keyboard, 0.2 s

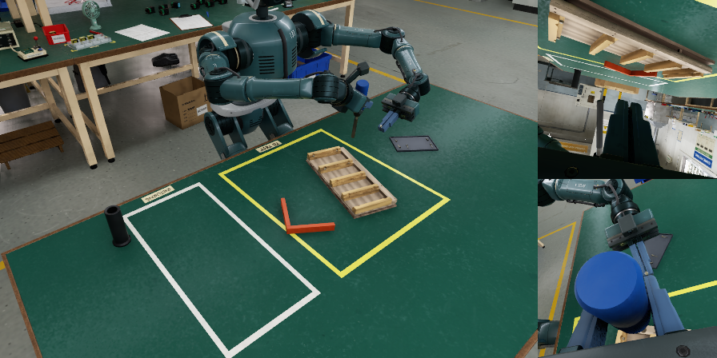R 263 509 1054, 61 47 64, 64 19 -75, 35. L 361 643 1134, -66 42 -62, 69 0 -73, 2. Base. Camera 1535, -1 60 80, 100 1 0

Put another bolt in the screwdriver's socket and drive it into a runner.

R> d24 r23 w20 k2 q3 l6 x34 L> x2
